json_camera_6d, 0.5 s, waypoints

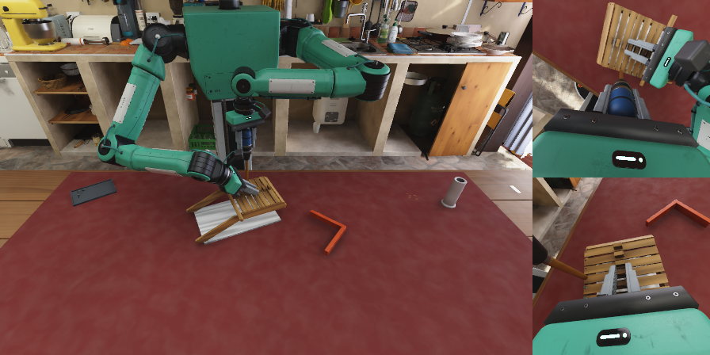R -44 41 952, 68 36 64, 40 55 -73, 17. L -66 -106 928, -1 81 59, -85 30 -43, 36. Base. Camera 700, 1 -80 -60
{"right": {"position": [-0.044, 0.041, 0.952], "rotation": [0.616, -0.753, -0.233, 0.395, 0.551, -0.735], "gripper": 0.017}, "left": {"position": [-0.066, -0.106, 0.928], "rotation": [0.525, 0.508, -0.682, -0.851, 0.302, -0.430], "gripper": 0.036}, "base": [0.000, 0.000, 0.000]}

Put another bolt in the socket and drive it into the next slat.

{"right": {"position": [-0.045, 0.046, 0.956], "rotation": [0.623, -0.747, -0.232, 0.393, 0.556, -0.733], "gripper": 0.000}, "left": {"position": [-0.066, -0.101, 0.931], "rotation": [0.523, 0.512, -0.682, -0.852, 0.301, -0.428], "gripper": 0.000}, "base": [0.000, 0.000, 0.000]}
